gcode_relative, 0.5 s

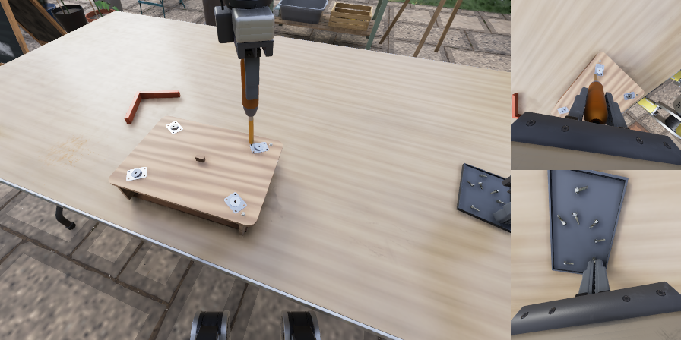R 325 -501 15, 0 0 -100, -19 -98 0, 2. L 472 9 214, 0 0 -100, -99 -17 0, 30. Base. Head 0 52. Camera 115 0 434, 62 0 -79, 0 -100 0

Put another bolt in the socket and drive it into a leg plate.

T1 G91 G1 X0.0 Y0.0 Z0.0 A0.0 B0.0 C0.0 S0.0
T2 G91 G1 X2.7 Y-0.6 Z-0.6 A0.0 B0.0 C0.0 S0.4
